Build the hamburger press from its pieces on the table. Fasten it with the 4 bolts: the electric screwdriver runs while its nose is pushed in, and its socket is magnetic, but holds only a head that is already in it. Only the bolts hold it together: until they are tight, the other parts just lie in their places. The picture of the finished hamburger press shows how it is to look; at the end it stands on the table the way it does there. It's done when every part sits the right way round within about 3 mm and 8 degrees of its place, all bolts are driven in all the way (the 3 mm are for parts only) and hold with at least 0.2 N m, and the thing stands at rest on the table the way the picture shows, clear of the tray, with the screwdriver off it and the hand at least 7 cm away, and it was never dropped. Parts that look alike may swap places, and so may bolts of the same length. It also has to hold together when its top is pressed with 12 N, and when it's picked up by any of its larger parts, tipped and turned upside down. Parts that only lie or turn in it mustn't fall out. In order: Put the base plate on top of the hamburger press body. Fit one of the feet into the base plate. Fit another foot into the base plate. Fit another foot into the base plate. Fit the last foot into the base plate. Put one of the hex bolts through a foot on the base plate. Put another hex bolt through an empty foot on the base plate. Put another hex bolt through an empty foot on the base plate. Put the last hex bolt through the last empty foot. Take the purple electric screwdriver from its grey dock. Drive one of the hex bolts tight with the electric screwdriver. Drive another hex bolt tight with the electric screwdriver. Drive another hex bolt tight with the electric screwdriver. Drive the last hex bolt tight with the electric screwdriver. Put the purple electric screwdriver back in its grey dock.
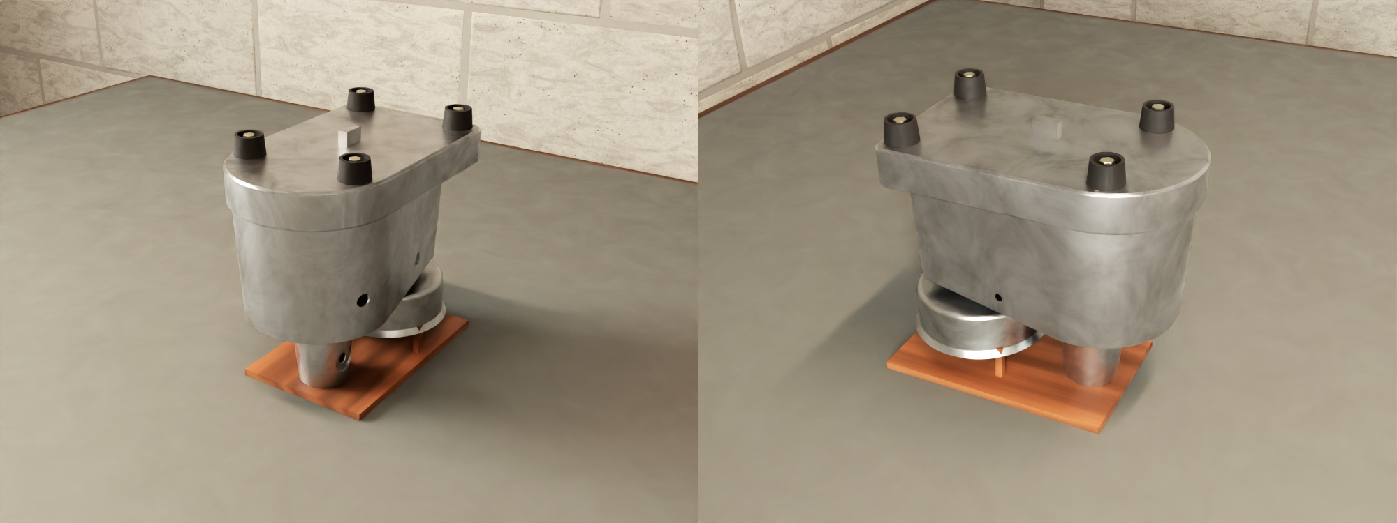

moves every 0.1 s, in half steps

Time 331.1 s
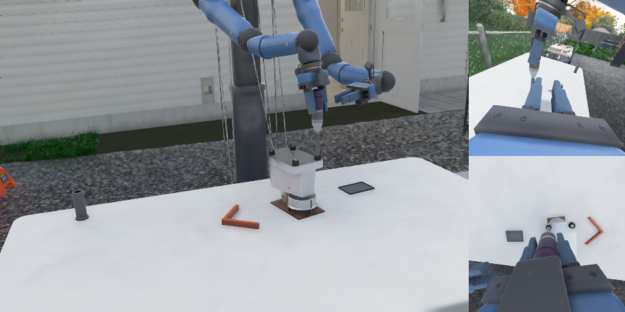C517 R564587636512598482416500446041e514532714 L586583665416515448448501585023e598565765

R500518500
hold
hold
R500518500
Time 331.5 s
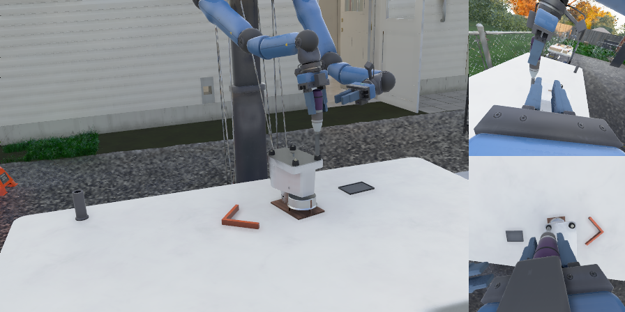C517 R564587636512598482416501446041e514532714 L586583665416515448448501585023e598565765

hold
R500518500
hold
hold
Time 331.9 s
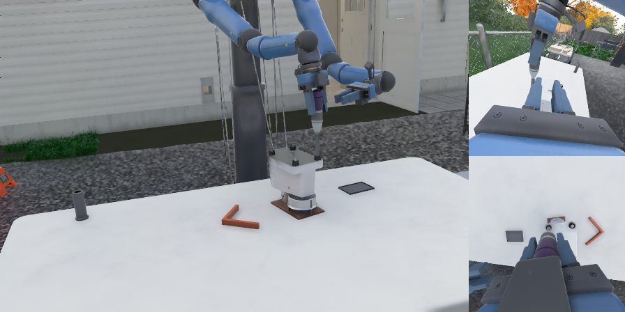C517 R564587636512598482416501446041e513532714 L586583665416515448448501585023e598565765

hold
hold
hold
R500516500
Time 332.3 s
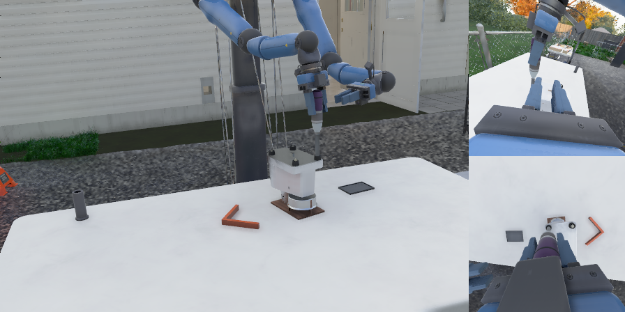C517 R564588636512598482416501446041e513532714 L586583665416515448448501585023e598565765

R500518500
hold
R500518500
R500520500
